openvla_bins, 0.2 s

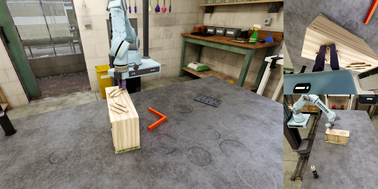R -94 -37 772, 2 88 47, 84 24 -48, 14. Base. Camera 521, -2 -88 -48

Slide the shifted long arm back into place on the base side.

126 127 129 128 123 125 46 128 128 128
